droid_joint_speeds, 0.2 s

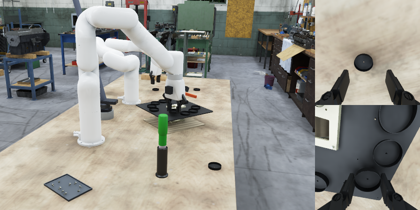R joints 22 -1 11 137 0 44 -27, 410 -99 123, 0 0 -100, 87 -50 0, 51. L joints 13 -77 -83 143 -75 84 -44, 145 683 75, 0 -1 -100, -34 -94 1, 71. Camera 630 -1581 596, -19 94 -29, 98 21 2

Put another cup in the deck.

[0.00, 0.00, 0.00, 0.00, 0.00, 0.00, 0.00, 0.53, 0.08, 0.00, -0.22, -0.07, -0.15, -0.12, -0.03, 0.20]
